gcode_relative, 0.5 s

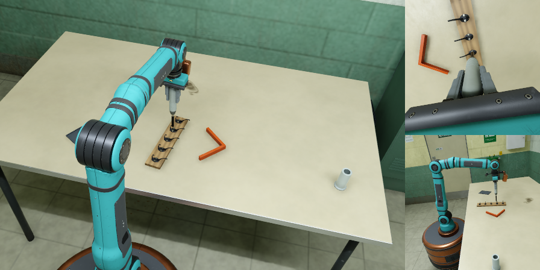R 627 219 199, 0 0 -100, -29 96 0, 30. Base. Camera -300 -555 1199, 59 39 -71, 60 -80 5

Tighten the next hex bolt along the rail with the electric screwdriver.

G91 G1 X-2.0 Y0.2 Z-17.8 A0.0 B0.0 C0.0 S1.2
